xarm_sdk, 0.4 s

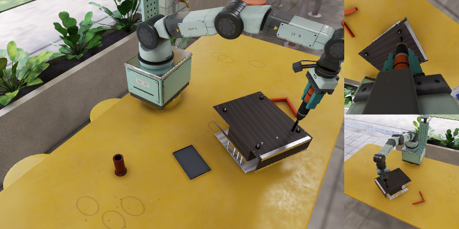R 650 -21 305, -7 3 -100, 60 -80 -6, 34. Camera 673 -879 911, -42 60 -68, 82 57 0
arm.set_servo_cartesian([650.0, -21.2, 304.5, -176.3, 2.2, 36.9])
arm.set_gripper_position(307)

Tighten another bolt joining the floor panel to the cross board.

arm.set_servo_cartesian([650.1, -21.2, 303.1, -176.2, 2.3, 36.9])
arm.set_gripper_position(0)
